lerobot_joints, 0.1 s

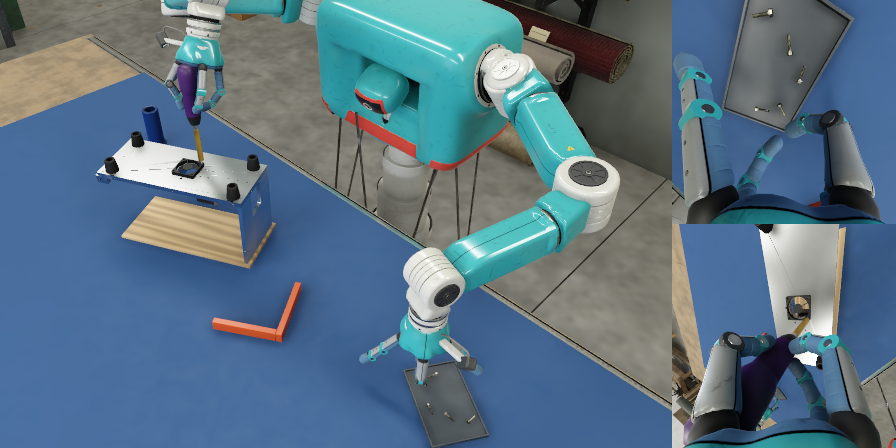R joints 94 46 -52 98 -98 96 95, 523 -109 298, 40 15 -90, -84 45 -30, 24, tips 0 -22 121, 16 0 118, 0 15 118, -20 0 120. L joints 64 72 -63 78 -91 82 58, 518 461 45, 0 0 -100, 79 62 0, 9, tips 0 11 111, 94 0 110, 0 -11 111, -92 0 112. Torso joints 347. Base. Camera 1054 800 910, -53 -53 -66, -71 70 1
{"right_j1.pos": 94.2, "right_j2.pos": 46.3, "right_j3.pos": -51.6, "right_j4.pos": 97.9, "right_j5.pos": -98.3, "right_j6.pos": 95.8, "right_j7.pos": 95.4, "right_grip.pos": 19, "right_thumb_x.pos": 0.0, "right_thumb_y.pos": -21.8, "right_thumb_z.pos": 120.6, "right_index_x.pos": 16.1, "right_index_y.pos": 0.0, "right_index_z.pos": 117.9, "right_middle_x.pos": 0.0, "right_middle_y.pos": 15.3, "right_middle_z.pos": 118.4, "right_ring_x.pos": -20.5, "right_ring_y.pos": 0.0, "right_ring_z.pos": 120.2, "left_j1.pos": 63.5, "left_j2.pos": 71.6, "left_j3.pos": -62.6, "left_j4.pos": 78.3, "left_j5.pos": -90.9, "left_j6.pos": 82.5, "left_j7.pos": 57.9, "left_grip.pos": 7, "left_thumb_x.pos": 0.0, "left_thumb_y.pos": 10.9, "left_thumb_z.pos": 110.9, "left_index_x.pos": 94.2, "left_index_y.pos": 0.0, "left_index_z.pos": 110.4, "left_middle_x.pos": 0.0, "left_middle_y.pos": -11.4, "left_middle_z.pos": 111.0, "left_ring_x.pos": -92.0, "left_ring_y.pos": 0.0, "left_ring_z.pos": 112.2, "t1.pos": 347.1, "forward.pos": 0.0, "left.pos": 0.0, "turn_left.pos": 0.0}

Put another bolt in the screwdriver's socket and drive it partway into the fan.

{"right_j1.pos": 93.5, "right_j2.pos": 46.3, "right_j3.pos": -51.9, "right_j4.pos": 98.2, "right_j5.pos": -98.5, "right_j6.pos": 95.5, "right_j7.pos": 95.4, "right_grip.pos": 7, "right_thumb_x.pos": -1.0, "right_thumb_y.pos": 4.1, "right_thumb_z.pos": 103.6, "right_index_x.pos": -3.8, "right_index_y.pos": -11.0, "right_index_z.pos": 105.9, "right_middle_x.pos": -5.0, "right_middle_y.pos": 0.3, "right_middle_z.pos": 109.4, "right_ring_x.pos": 11.5, "right_ring_y.pos": -10.0, "right_ring_z.pos": 97.1, "left_j1.pos": 63.5, "left_j2.pos": 71.5, "left_j3.pos": -62.6, "left_j4.pos": 78.1, "left_j5.pos": -90.9, "left_j6.pos": 82.5, "left_j7.pos": 57.8, "left_grip.pos": 7, "left_thumb_x.pos": 0.0, "left_thumb_y.pos": 10.9, "left_thumb_z.pos": 111.0, "left_index_x.pos": 97.1, "left_index_y.pos": 0.0, "left_index_z.pos": 107.5, "left_middle_x.pos": 0.0, "left_middle_y.pos": -10.7, "left_middle_z.pos": 111.2, "left_ring_x.pos": -95.2, "left_ring_y.pos": 0.0, "left_ring_z.pos": 109.1, "t1.pos": 346.9, "forward.pos": 0.0, "left.pos": 0.0, "turn_left.pos": 0.0}
